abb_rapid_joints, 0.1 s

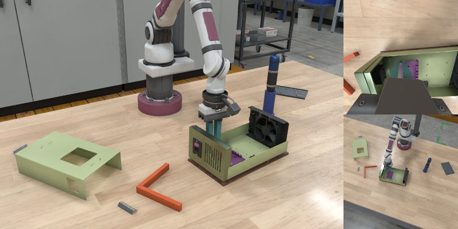R joints 5 41 105 -10 38 170, 404 -40 41, 2 -1 -100, 7 100 -1, 11. Camera 1120 -579 583, -78 44 -44, 49 87 0
MoveAbsJ [5.4,40.5,105.4,-10.4,37.6,169.5], vmax, fine, tool0;
g_MoveTo 11.2;

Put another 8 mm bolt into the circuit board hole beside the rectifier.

g_MoveTo 10.7;
